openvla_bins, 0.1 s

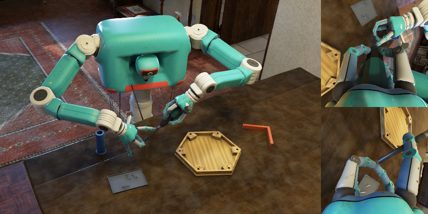R -75 154 1502, 65 48 59, 38 47 -79, 0, tips 0 -5 111, 78 0 121, 0 6 111, -82 0 119. L 33 49 1464, -70 67 24, -51 -23 -83, 26, tips 0 20 121, 20 0 122, 0 -20 122, -20 0 122. Base. Camera 1104, 4 -81 -58

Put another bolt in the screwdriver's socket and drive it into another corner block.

128 128 128 128 128 128 0 128 127 128 128 128 128 128 130 128 128 128 128 128 128 128 128 128 128 23 128 128 128 128 128 128 128 128 128 128 128 128 128 128 128
